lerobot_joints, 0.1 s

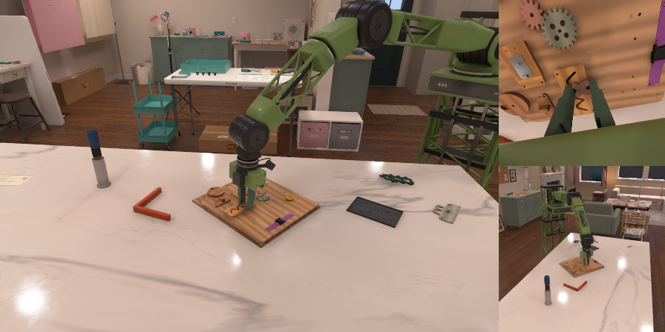R joints 13 78 53 0 47 165, 1106 -236 26, 4 -1 -100, -4 100 -1, 26. Torso joints 816. Base. Camera 1659 389 593, -60 -66 -45, -74 67 0
{"j1.pos": 12.6, "j2.pos": 78.0, "j3.pos": 52.8, "j4.pos": -0.1, "j5.pos": 47.0, "j6.pos": 165.3, "grip.pos": 25, "t1.pos": 815.6, "forward.pos": 0.0, "left.pos": 0.0, "turn_left.pos": 0.0}

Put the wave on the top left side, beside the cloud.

{"j1.pos": 12.6, "j2.pos": 78.2, "j3.pos": 52.7, "j4.pos": -0.1, "j5.pos": 47.0, "j6.pos": 165.3, "grip.pos": 16, "t1.pos": 815.6, "forward.pos": 0.0, "left.pos": 0.0, "turn_left.pos": 0.0}
